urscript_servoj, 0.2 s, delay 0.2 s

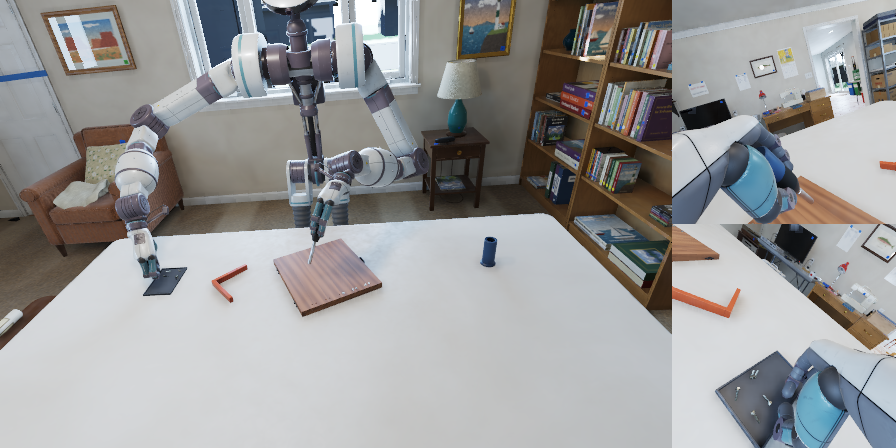R joints 3 71 -23 95 74 -29 -12, 520 -538 21, 0 0 -100, 94 34 0, 0, tips 24 43 134, 27 73 136, 8 54 93. L joints 7 28 -27 129 2 -54 45, 544 60 180, 36 -34 -87, -92 3 -39, 21, tips 22 -36 153, 34 -79 154, 9 -76 154. Torso joints 562. Base. Camera 1546 199 760, -87 -7 -49, -4 100 -9
servoj([0.0536, 1.2321, -0.3980, 1.6613, 1.2947, -0.5022, -0.2169]) # right
rq_move(255) # right
set_thumb([0.024, 0.043, 0.134]) # right
set_index([0.027, 0.073, 0.136]) # right
set_middle([0.008, 0.054, 0.093]) # right
servoj([0.1241, 0.4836, -0.4692, 2.2533, 0.0285, -0.9470, 0.7847]) # left
rq_move(210) # left
set_thumb([0.022, -0.036, 0.153]) # left
set_index([0.034, -0.079, 0.154]) # left
set_middle([0.009, -0.076, 0.154]) # left
set_torso([0.562])
set_base([0.000, 0.000, 0.0000])

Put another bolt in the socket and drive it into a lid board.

servoj([0.0401, 1.2286, -0.3975, 1.6829, 1.2495, -0.4966, -0.1726]) # right
servoj([0.1240, 0.4842, -0.4689, 2.2548, 0.0295, -0.9482, 0.7848]) # left
rq_move(243) # left
set_thumb([0.027, -0.067, 0.141]) # left
set_index([0.030, -0.057, 0.146]) # left
set_middle([0.009, -0.067, 0.150]) # left
